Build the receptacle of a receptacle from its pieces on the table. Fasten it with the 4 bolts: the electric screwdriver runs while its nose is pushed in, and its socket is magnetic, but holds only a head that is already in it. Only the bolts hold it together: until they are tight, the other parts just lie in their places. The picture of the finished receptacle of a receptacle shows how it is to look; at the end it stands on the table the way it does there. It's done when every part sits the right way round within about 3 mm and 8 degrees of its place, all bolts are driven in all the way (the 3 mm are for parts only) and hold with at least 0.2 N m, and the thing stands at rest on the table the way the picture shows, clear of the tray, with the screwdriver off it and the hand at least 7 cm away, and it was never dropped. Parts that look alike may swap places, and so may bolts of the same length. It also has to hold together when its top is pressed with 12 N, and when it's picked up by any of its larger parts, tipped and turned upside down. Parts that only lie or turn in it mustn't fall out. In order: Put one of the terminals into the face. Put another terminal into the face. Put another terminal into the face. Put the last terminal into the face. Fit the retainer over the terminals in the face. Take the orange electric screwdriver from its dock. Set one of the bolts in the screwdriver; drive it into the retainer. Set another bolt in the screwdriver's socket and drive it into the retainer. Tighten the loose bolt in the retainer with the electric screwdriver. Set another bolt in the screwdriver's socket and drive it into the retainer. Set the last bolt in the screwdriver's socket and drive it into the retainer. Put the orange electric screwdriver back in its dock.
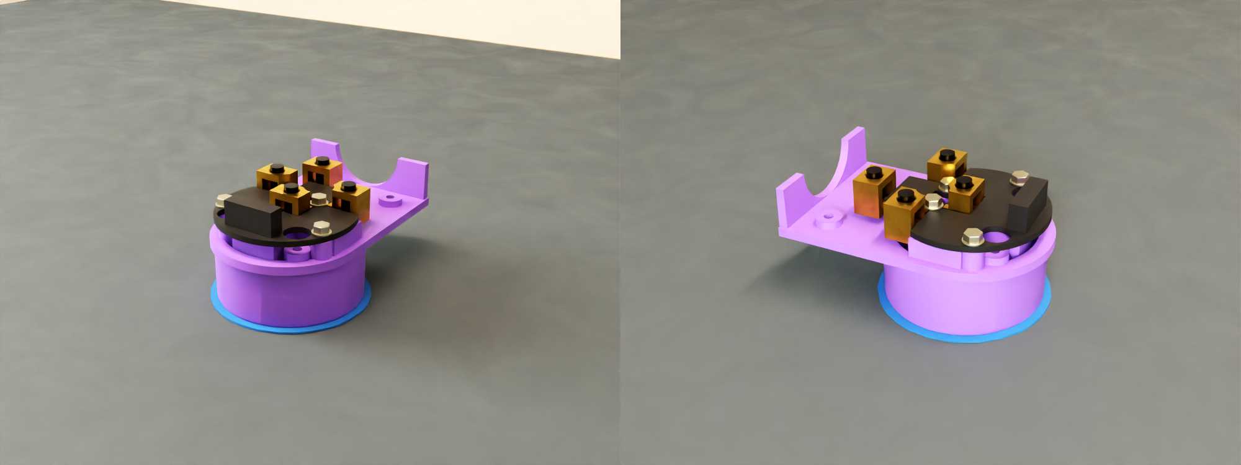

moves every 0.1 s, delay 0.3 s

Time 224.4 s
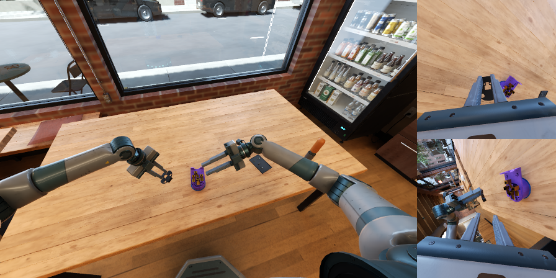C546 R496648347407528475537583458037e615620301 L445666355534592518557464574024e360595285

R501498499499501504497 L539481515513501466500
L543483506513500466500
L546486495513500467500
L550489481512500467500
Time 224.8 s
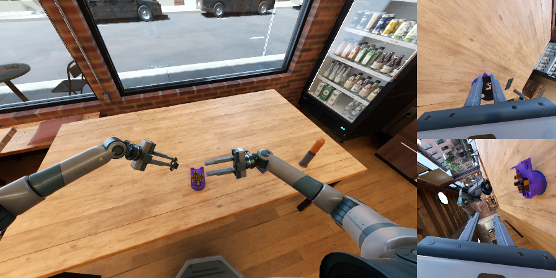C546 R497645346401506485513586451042e615629289 L455659367565571529539437567024e360601281

L549491471511500469500
L545494466509500473500
L535495469508500479500
L524497477505500487500
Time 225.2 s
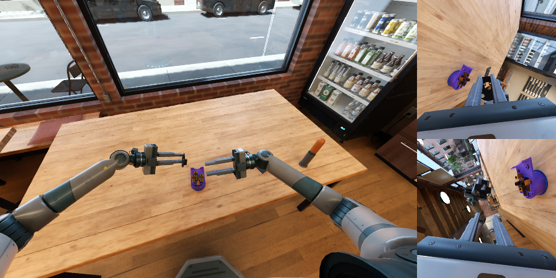C546 R497645345401504485511586451039e615629288 L470654367586538535513419557024e366616272

L513498486503500493500
L506499493
hold
hold
